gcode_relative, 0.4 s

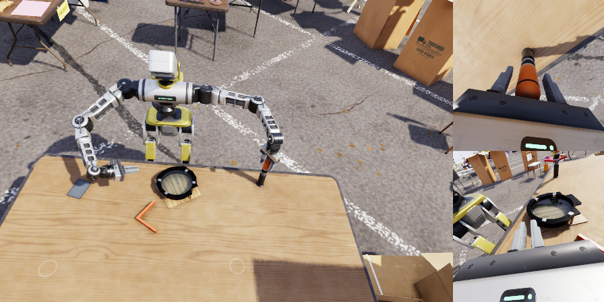R 438 -130 146, -40 87 -30, 91 42 0, 11. L 400 575 181, -1 -1 -100, -81 -58 1, 62. Base. Camera 1431 153 1396, -67 12 -73, 5 99 12

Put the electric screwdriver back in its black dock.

T2 G91 G1 X0.1 Y0.5 Z17.3
